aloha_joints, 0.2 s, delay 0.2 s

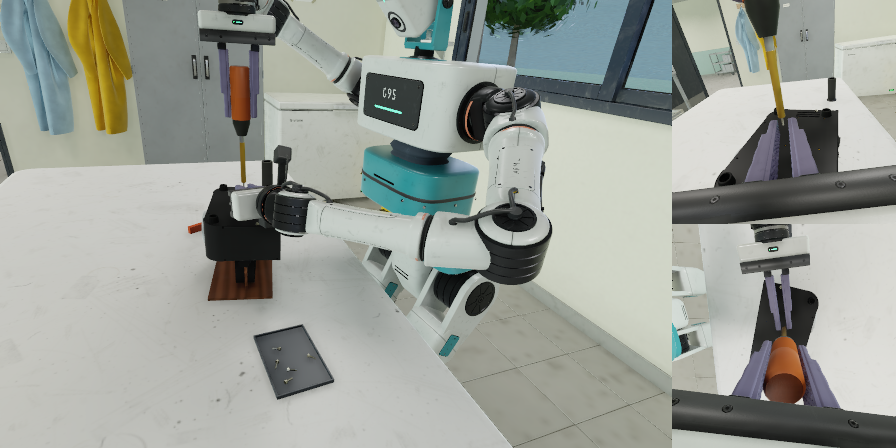R joints 122 16 -93 77 -61 102 -12, 455 -55 1131, 0 0 -100, 96 -26 0, 36. L joints 62 43 -77 99 -36 37 -79, 455 -44 971, 0 -98 -20, -100 0 0, 14. Torso joints 331. Base. Camera 676 717 1257, -46 -79 -41, -88 48 6
[1.082, 0.758, -1.339, 1.731, -0.630, 0.638, -1.384, 0.11, 2.129, 0.276, -1.621, 1.335, -1.066, 1.789, -0.203, 0.28, 0.331, 0.000, 0.000, 0.000]

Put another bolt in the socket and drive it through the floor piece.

[1.150, 0.846, -1.360, 1.760, -0.633, 0.700, -1.282, 0.11, 2.148, 0.288, -1.611, 1.295, -1.062, 1.831, -0.242, 0.00, 0.331, 0.000, 0.000, 0.000]
